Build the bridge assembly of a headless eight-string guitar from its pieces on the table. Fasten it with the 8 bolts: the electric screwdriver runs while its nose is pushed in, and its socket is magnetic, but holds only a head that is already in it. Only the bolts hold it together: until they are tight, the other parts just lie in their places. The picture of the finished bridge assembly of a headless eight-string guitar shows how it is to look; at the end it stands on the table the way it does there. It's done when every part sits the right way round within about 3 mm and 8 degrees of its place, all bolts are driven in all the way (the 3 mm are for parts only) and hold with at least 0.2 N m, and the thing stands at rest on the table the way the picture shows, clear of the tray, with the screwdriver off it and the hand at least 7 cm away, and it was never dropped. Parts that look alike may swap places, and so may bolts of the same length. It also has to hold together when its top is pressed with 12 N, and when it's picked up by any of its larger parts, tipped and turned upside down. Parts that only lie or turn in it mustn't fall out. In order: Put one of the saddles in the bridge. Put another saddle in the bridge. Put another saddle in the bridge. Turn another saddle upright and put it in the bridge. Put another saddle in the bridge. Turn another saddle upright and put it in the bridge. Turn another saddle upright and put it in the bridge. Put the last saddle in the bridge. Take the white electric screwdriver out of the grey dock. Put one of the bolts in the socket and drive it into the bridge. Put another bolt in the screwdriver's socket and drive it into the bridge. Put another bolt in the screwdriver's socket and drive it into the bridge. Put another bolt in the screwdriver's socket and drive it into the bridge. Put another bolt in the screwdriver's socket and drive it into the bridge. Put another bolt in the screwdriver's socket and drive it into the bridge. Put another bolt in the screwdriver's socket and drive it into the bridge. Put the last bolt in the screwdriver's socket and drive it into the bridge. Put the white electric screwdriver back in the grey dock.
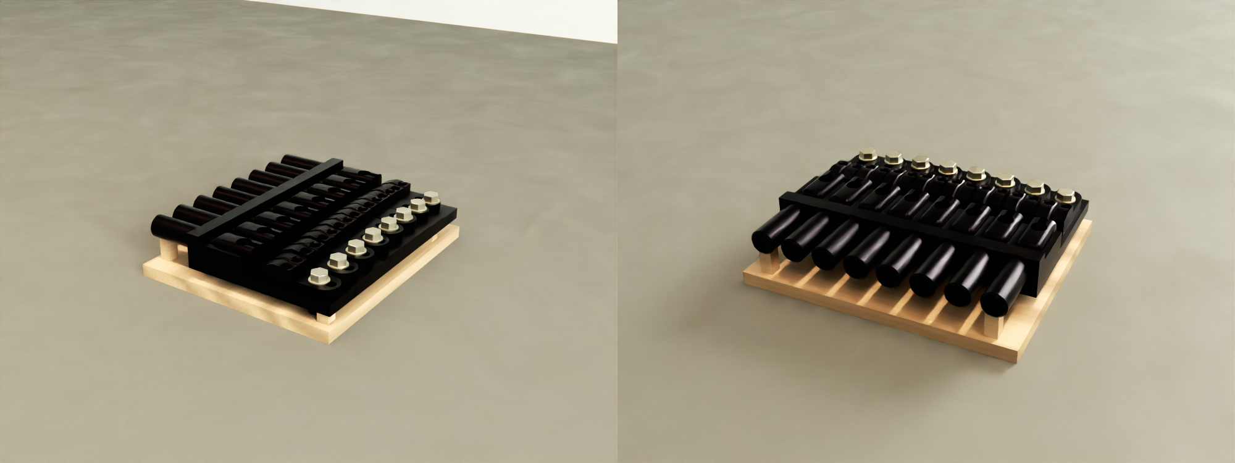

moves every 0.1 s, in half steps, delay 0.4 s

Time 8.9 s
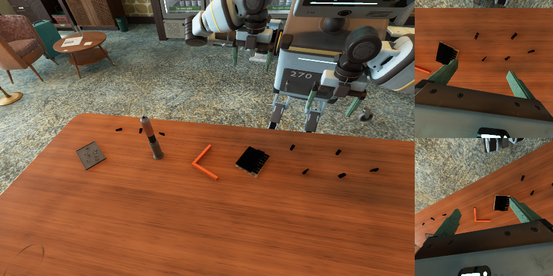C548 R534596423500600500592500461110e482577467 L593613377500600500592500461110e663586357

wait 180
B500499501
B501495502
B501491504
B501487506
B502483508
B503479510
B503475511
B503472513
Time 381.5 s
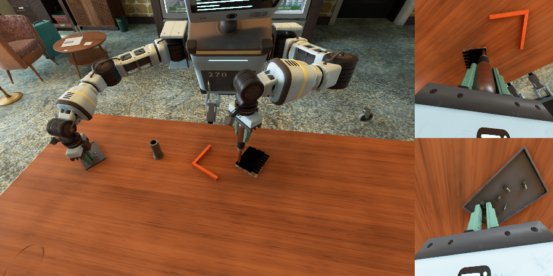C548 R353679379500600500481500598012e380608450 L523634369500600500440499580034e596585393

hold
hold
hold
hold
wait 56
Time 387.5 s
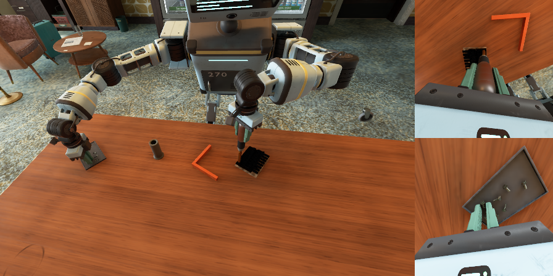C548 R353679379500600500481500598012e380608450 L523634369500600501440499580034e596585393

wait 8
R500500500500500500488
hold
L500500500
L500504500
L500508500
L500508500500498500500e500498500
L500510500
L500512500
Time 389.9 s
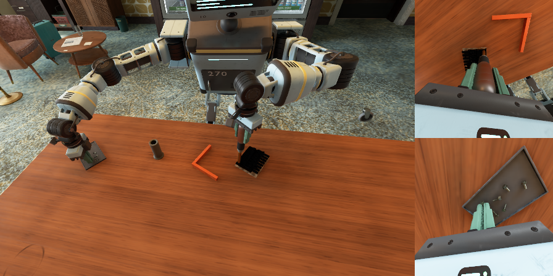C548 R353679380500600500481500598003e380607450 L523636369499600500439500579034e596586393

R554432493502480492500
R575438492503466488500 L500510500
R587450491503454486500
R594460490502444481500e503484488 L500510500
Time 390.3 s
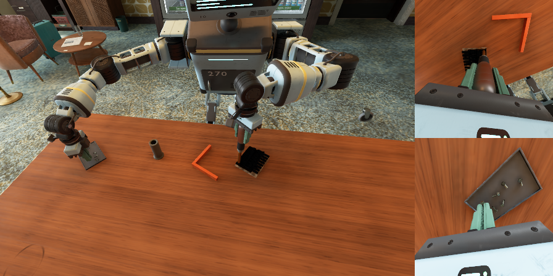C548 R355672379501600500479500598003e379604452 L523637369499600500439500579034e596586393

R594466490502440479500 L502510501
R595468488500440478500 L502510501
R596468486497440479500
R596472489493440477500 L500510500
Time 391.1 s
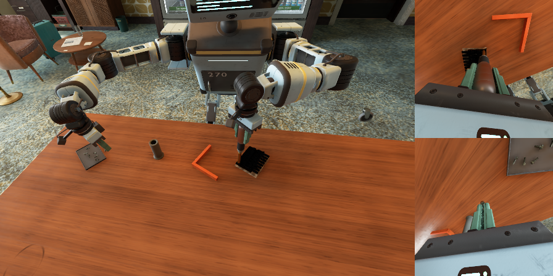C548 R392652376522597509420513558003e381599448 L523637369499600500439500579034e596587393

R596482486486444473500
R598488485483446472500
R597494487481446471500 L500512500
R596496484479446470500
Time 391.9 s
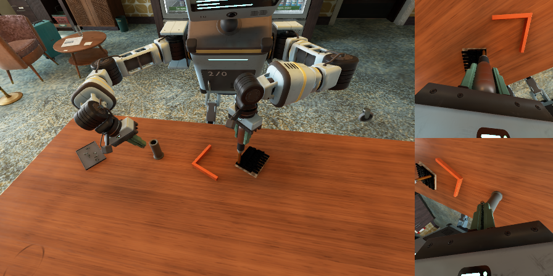C548 R434643371547586519418551473003e390602434 L523637369500600500439500579034e596586393

R593520483469454467500
R594522481468454465500
R595526482468456465500
R592526480466458466500
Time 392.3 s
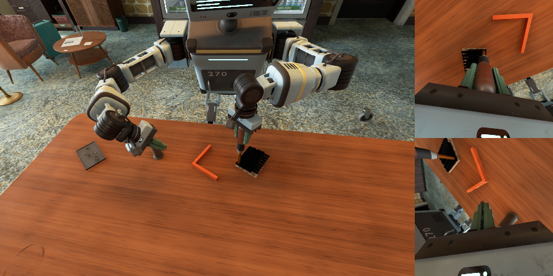C548 R454646368558578524448558437003e398608426 L523638369500600500439500579034e596587393

R591524482464460465500
R591526482462462464500
R593526483462464464500
R595526482463468466500
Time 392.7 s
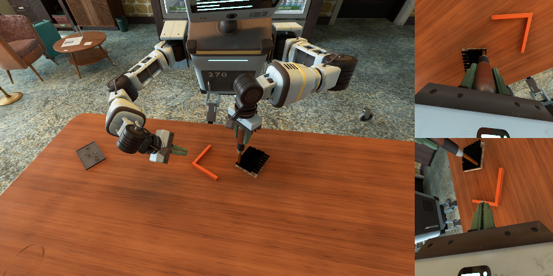C548 R474651364568568529488549413003e409617419 L523638369500600500439500579034e596587393

R596526480466472470500
R597526483473480478500
R597528487483488485500
R598530494
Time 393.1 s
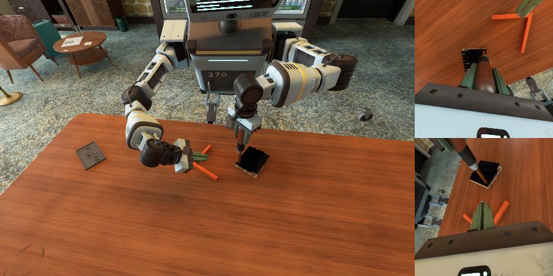C548 R494656361576556532524521405003e423626413 L523638369500600500439500579034e596587393

R596532504496498498500
R581532512
R563530517
R540526513
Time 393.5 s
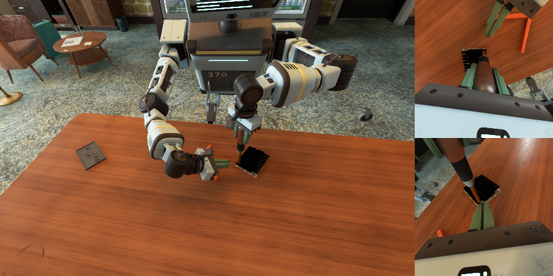C548 R515662358580550533538501408003e442630409 L523638369500600500439500579034e596587393

R525522508
R512518503
R506514501
R502510501
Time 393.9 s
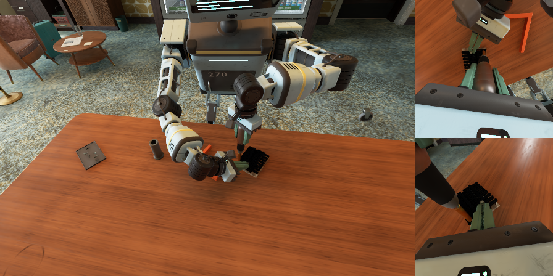C548 R531668361580550533539500408003e450633410 L523638369500600500439500579034e596587393

R500506500
hold
hold
hold
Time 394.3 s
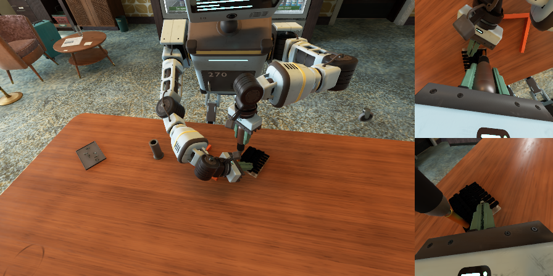C548 R534671362580550533539499408003e452634410 L523638369500600500439500579034e596587393

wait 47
L502506501
L502498501
L502480501e499484502
Re498494499 L500462500
R500498500501502498500 L503432499e495464506
R499486502503504495500 L507416499
R502468501508508479500 L518406491
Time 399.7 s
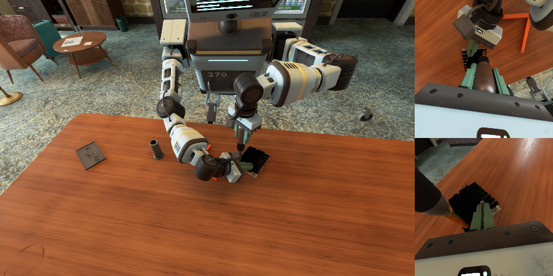C548 R534671362580550533539499408003e453633410 L523637369499600500439500579034e596586393

R505462503515514460500 L536426486
R503466499515514460500 L546454478
R502474501509510471500 L546486478
R500484500503504484500 L538506481
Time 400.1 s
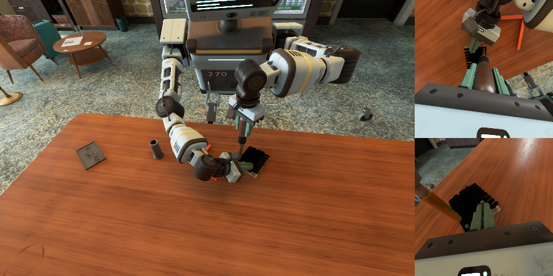C548 R534669362582547532537499407003e450634411 L524622369500600501439499579034e596578395

L526512488
R500498500501500498500 L514512494
L505512498
hold
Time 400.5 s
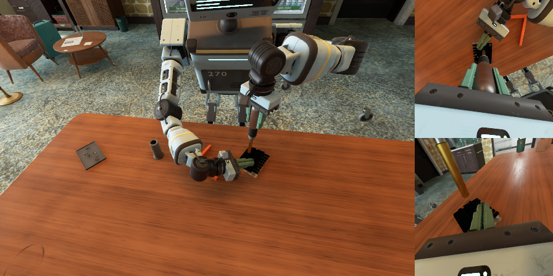C548 R535663362593523528528500404003e447640414 L533615365499600501439499579034e602577397

L500502500
L500498500
hold
hold
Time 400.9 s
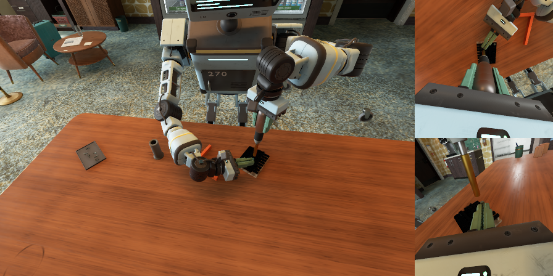C548 R535662362594521528528500404003e447640414 L536618363500600501439499579034e604578397

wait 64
L497500496
L495502493
L493504492
L495504493
L497504496
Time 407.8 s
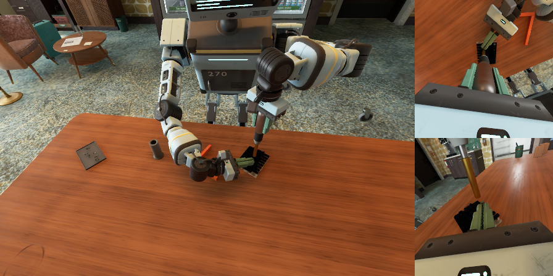C548 R535662362594521528528500404003e447640414 L536618363500600501439499579034e603578397

hold
L500502500
L500502500
L500502500
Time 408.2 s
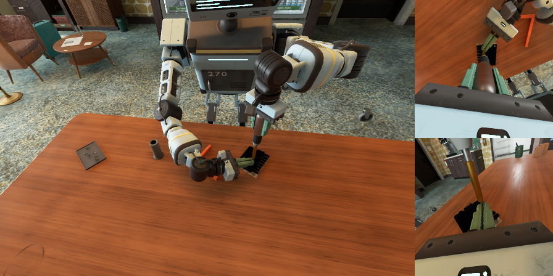C548 R535662362594521528528500404003e447640414 L534619362500600501439499579034e602579396

L500502500500498500500
L500502500500484500500
L500502500500470500500
L500502500500464500500
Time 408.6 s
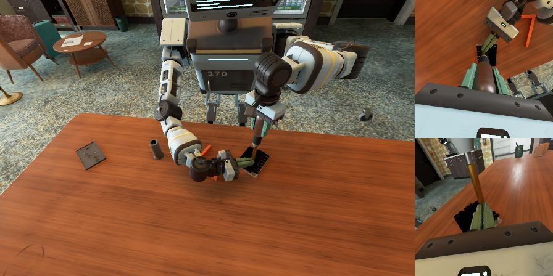C548 R535662362594521528528500404003e447640414 L534620361500600501439499579034e602579396

L500502500500464500500e501490503
L500502500500464500500
L500502500500462500500
L500502500498462499500
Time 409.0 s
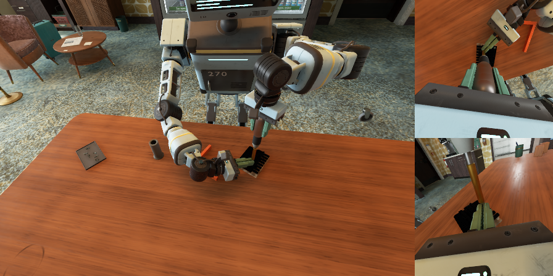C548 R535663362594521528528500404003e447640414 L534620361499600501426499567034e602579396

L500502500498462499500
L500502500500462500500
L500502500500464500500
L500502500501464498500
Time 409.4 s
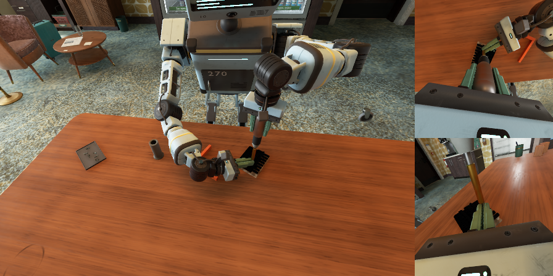C548 R535663362594522528528500404003e447640414 L534620361499600500410499544034e602578397

L500502500501464498500
L500502500500464500500
L501502503500462500500
L501502503500462500500
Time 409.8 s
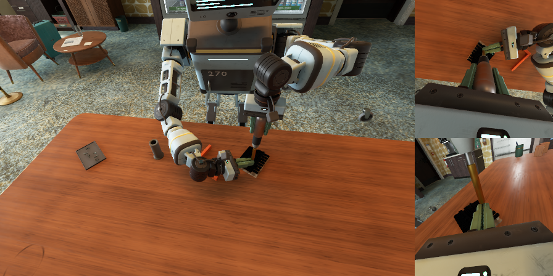C548 R535663362594522528529500404003e447640414 L534620361499600500402499517034e602577397

L499502502500466500500
L500502500500478500500
hold
L500500500
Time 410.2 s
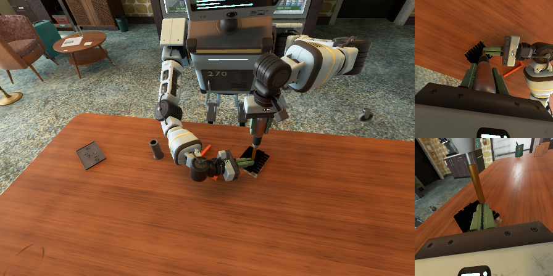C548 R535663362594522528529500404003e447640414 L535620361500600500401500489034e602576397

hold
hold
hold
hold
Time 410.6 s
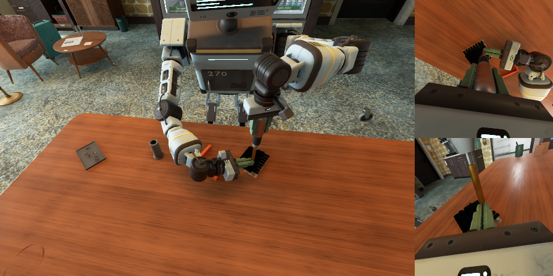C548 R535663362594522528528500404003e447640414 L535620361500600500402500480034e602576397

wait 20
L500500500
L502500501500508500500
L502500501500524500500e501498503
L502500501500534500500
L500496500500536500500
L500494500500538500500
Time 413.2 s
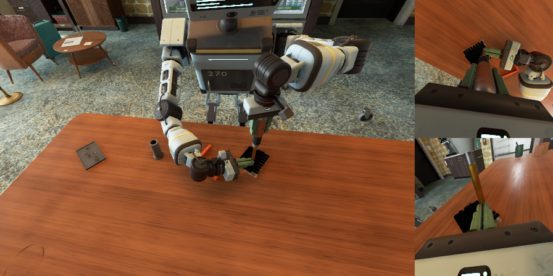C548 R535663362594521528528500404003e447640414 L534620361500600500402500480034e602576397

L500498500501538498500
L502498501501538498500
L499498502500536500500
L499498502500536500500
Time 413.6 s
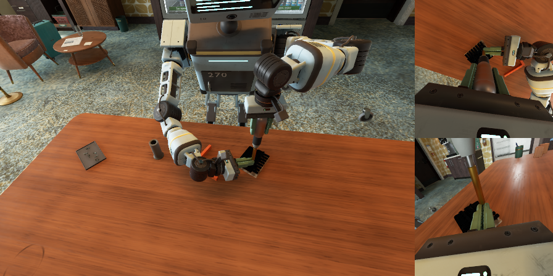C548 R535662362594521528528499404003e447641414 L535620361499600500400499505034e602577397

L499498502501538498500
L500498500503538499500
L500498500502536501500
L499498502500536500500
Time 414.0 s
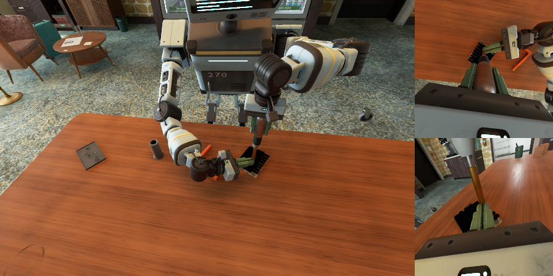C548 R535662362594521528528500404003e447641414 L535620361499600500404499529034e602578397

L499498502500538500500
L501498503503538499500e500498500
L502498501502536501500
L502498501502528501500
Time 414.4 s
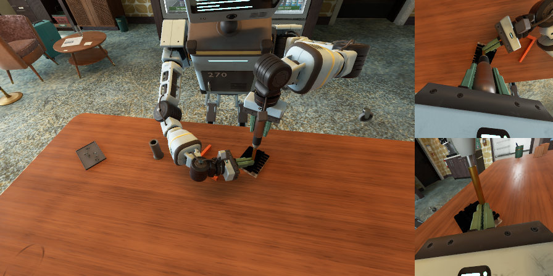C548 R535662362594521528528500404003e447641414 L535620361499600500418499557034e602579396

L500498500503514499500
hold
hold
L501496503
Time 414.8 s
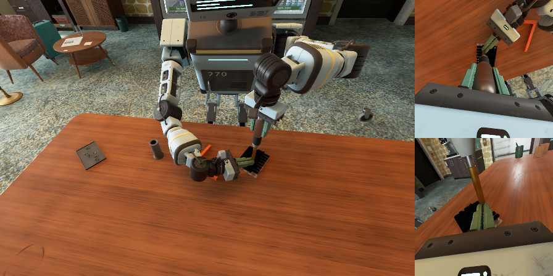C548 R535662362594521528528500404003e447641414 L535620361499600500436499577034e603579396

hold
hold
hold
hold
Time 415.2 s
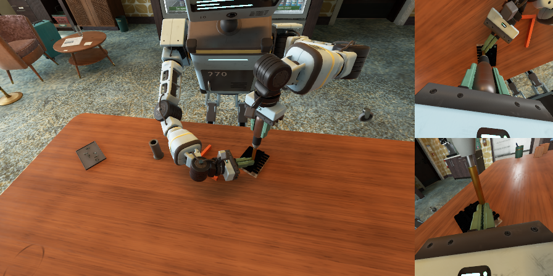C548 R535662362594521528529500404003e447641414 L534620361500600501439499579034e602579396

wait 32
R500500500500500500514
R500502500500500500508
hold
R493498501
R481494502
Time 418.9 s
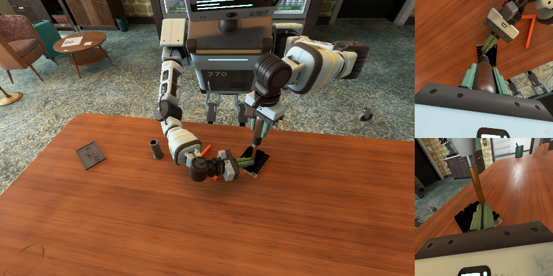C548 R535662362594521528529500404003e447641414 L534620361499600500439499579034e602579396

R459490507
R435484511499500502500
R412480511497500505500 L496498505
R402478515493498510500 L489500513498500499500
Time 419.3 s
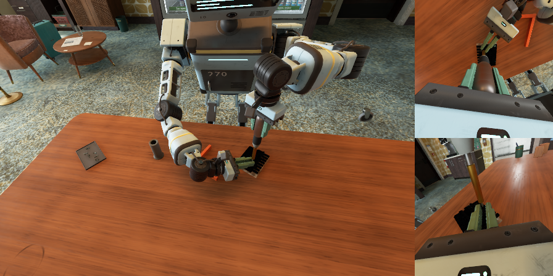C548 R533662362594521528529500404011e446641415 L535620362500600501439499579034e602579396

R397476515490498515500 L477504524
R396476517489498519500 L466510539
R397476515487496523500 L462520542
R397476515487496523500 L467532535
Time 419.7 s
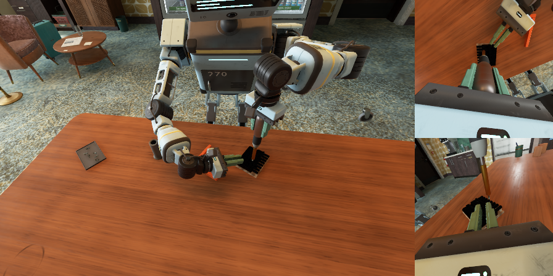C548 R518659364593524527528499404011e430640418 L534620362500600501439499579034e602579396

R397476515486496524500 L479534525
R396478514486496524500 L489532513
R396476514486494524500 L496522505
R396476514486494524500 L499518502
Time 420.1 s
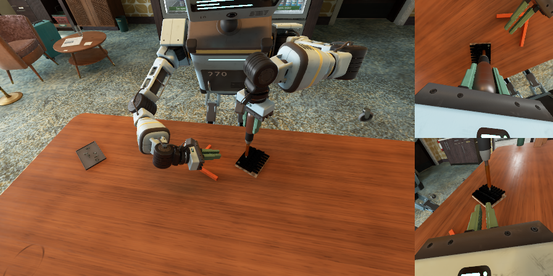C548 R496654367588540526530494405011e412633423 L527624369500600500439500579034e599581395

R393474515486494524500e448452528 L500510500
R395476516488494525500 L500506500e504500502
R393478515488494525500 L500502500
R393482515489494523500 L500500500
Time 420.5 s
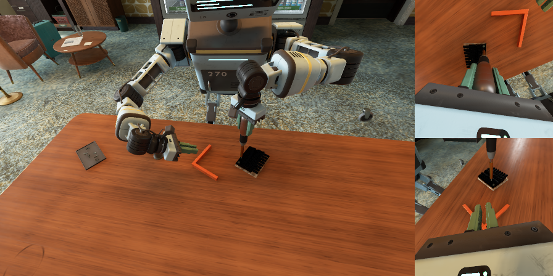C548 R474649370578558523535490407011e400624429 L525630372500600500439500579034e598583394

R391488514488494525500e468462533
R392496517488494525500
R392502517488492525500
R389514517490492526500
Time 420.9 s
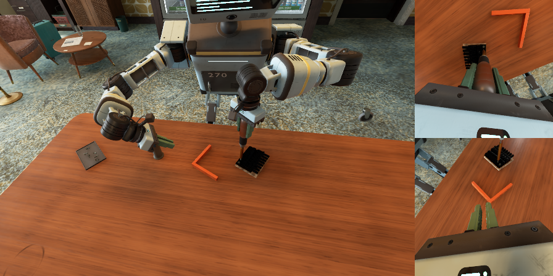C548 R451644373566573519540487409011e390616436 L525632372500600500439500579034e598584394

R390518516490492526500
R390522516490492526500
R393528515490492526500
R393532515490494526500
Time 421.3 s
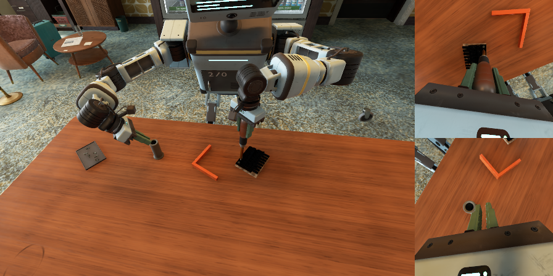C548 R427643376551585515547487413011e384611443 L525632372500600500439500579034e598583394

R393534515490494526500
R396534514491492527500
R396536514492492525500
R395538511492492525500e489492528
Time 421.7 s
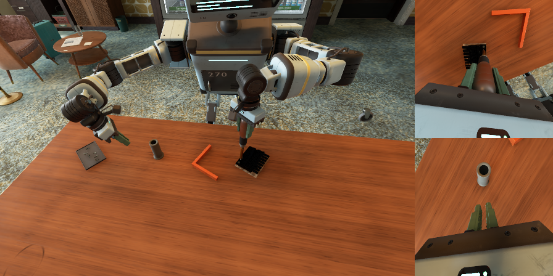C548 R407648378535593510553489416011e381610449 L525632372500600500439500579034e598583394

R396540512493492523500
R401544512492494521500
R412554511495496515500
R429562510497498510500
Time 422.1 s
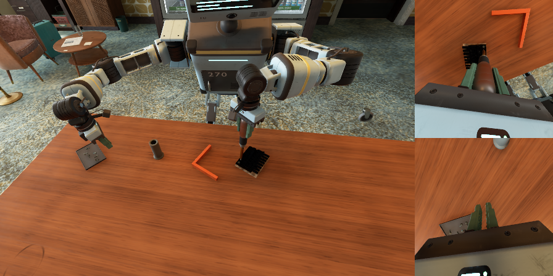C548 R381656382515599505560495420011e377609457 L525632372500600500439500579034e598583394

R453558506
R476548504498500504500
R493536501
R499524502
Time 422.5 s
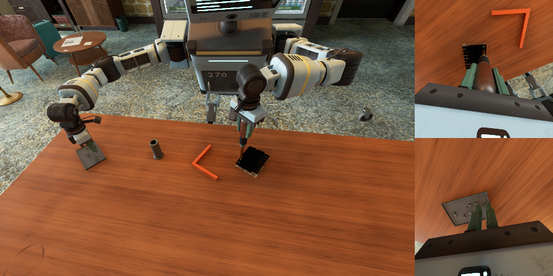C548 R363665384502600501564499423011e376610459 L525632372500600500439500579034e598583394

R500516500
R500512500
R500510500
R500506500
